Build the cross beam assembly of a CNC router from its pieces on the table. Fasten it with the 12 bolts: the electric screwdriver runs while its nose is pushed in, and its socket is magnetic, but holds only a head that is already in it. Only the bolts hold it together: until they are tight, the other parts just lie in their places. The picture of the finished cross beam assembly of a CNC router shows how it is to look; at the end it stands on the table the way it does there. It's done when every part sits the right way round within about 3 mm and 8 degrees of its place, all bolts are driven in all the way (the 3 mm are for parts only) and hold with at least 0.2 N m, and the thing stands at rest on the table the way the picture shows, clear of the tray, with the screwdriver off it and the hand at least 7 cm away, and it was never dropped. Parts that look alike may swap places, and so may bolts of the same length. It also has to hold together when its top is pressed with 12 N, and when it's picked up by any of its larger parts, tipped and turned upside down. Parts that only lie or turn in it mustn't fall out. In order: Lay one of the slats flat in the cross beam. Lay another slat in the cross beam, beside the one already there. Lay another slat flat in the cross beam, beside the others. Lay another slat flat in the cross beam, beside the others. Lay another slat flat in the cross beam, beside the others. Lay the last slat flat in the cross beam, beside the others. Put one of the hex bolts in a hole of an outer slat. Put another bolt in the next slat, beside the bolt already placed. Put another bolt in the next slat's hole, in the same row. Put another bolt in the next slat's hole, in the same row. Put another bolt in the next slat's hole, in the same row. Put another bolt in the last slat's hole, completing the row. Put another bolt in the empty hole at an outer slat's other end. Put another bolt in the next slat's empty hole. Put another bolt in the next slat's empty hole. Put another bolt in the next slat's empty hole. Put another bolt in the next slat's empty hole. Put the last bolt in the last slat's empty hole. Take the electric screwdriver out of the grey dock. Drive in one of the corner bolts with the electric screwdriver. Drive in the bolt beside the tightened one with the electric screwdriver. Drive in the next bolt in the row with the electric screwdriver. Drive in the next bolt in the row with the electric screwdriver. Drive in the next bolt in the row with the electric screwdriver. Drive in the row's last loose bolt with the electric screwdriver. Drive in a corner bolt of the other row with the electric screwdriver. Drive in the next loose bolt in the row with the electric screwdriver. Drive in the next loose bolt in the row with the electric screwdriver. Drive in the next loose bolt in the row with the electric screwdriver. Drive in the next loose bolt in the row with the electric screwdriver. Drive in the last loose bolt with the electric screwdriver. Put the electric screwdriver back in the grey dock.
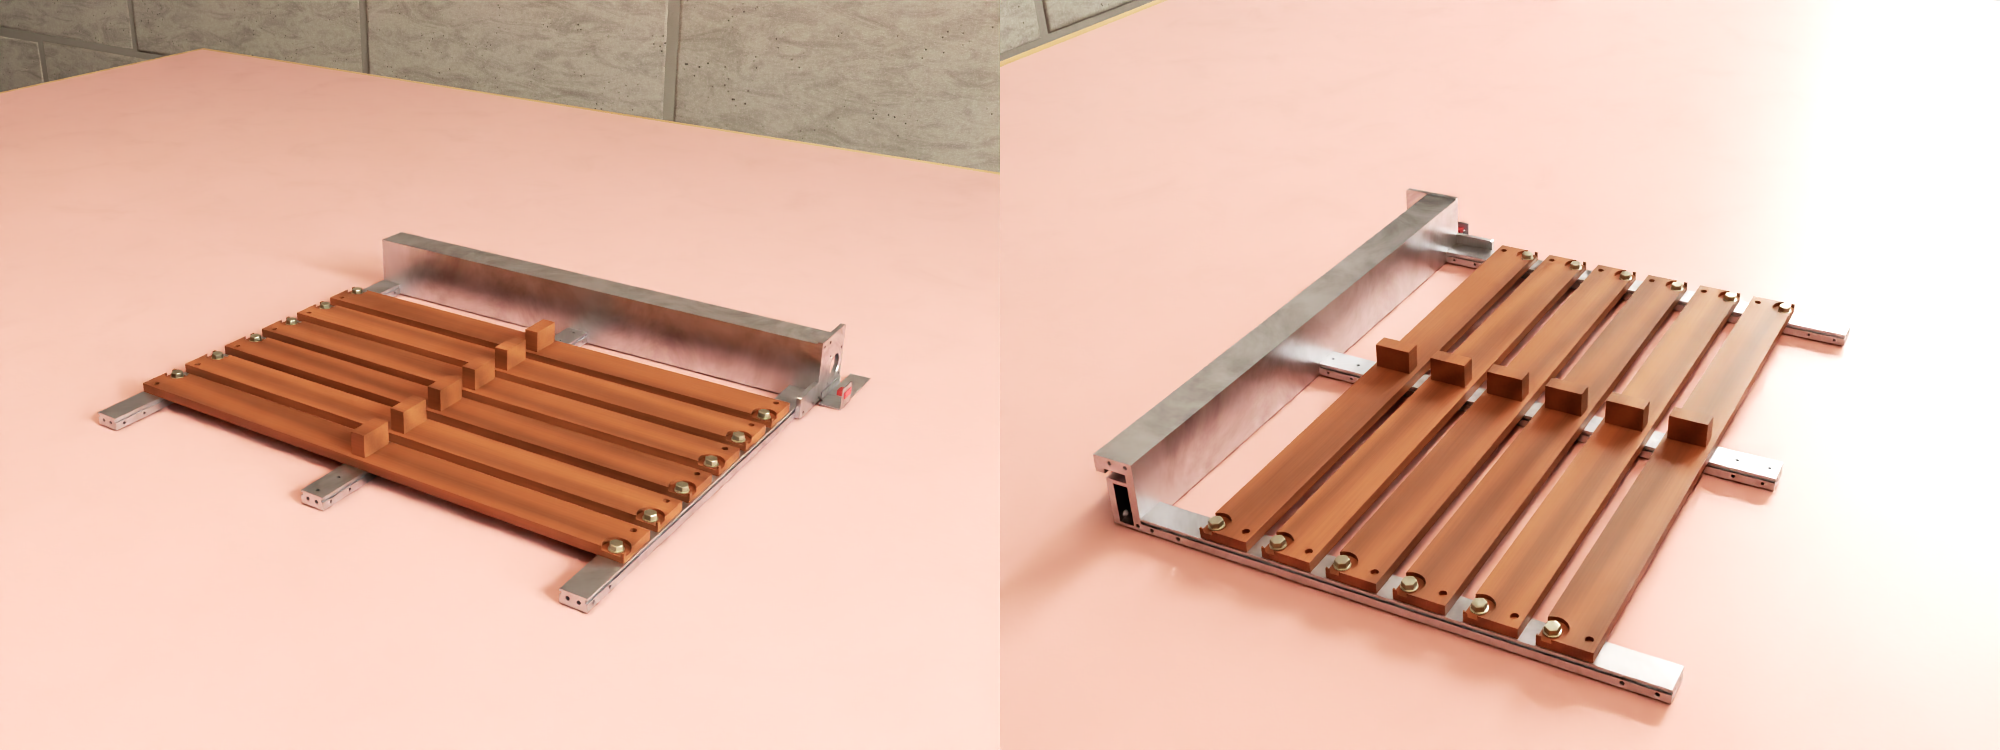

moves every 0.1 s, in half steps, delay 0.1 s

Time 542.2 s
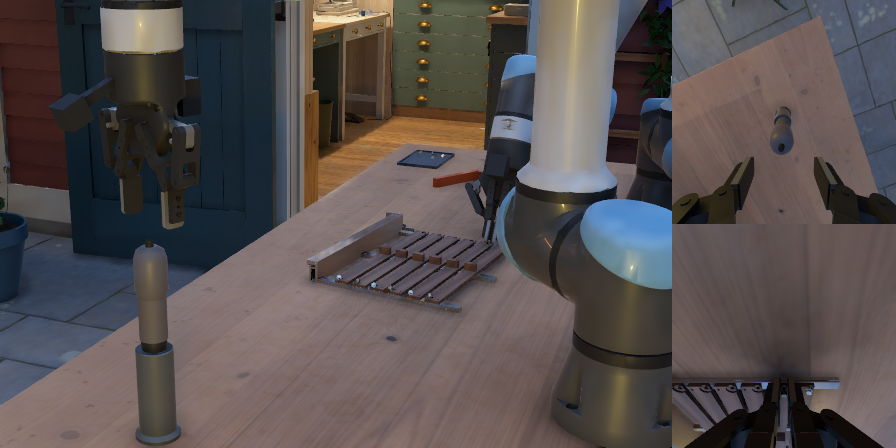C517 R570623633480592465587500450006 L456568476500600500429500570062

hold
R500500500500500500506
hold
hold
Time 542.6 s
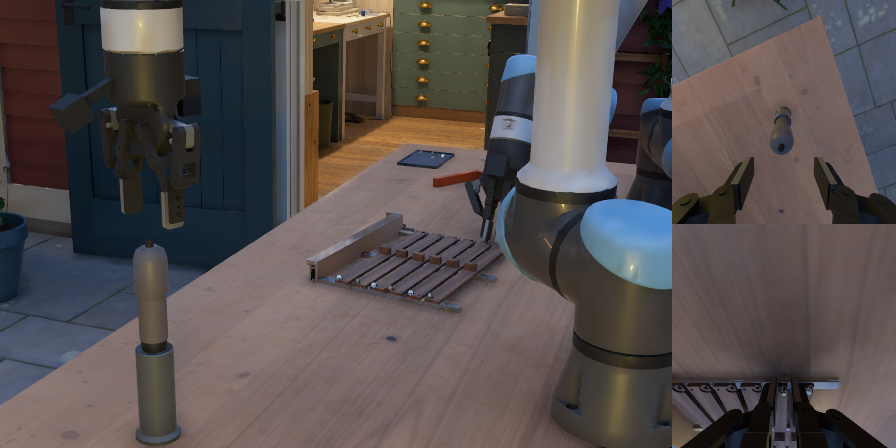C517 R570623633480592465587500450012 L456568476500600500429500570062

R500496500
R500488500
R500482500
R500478500
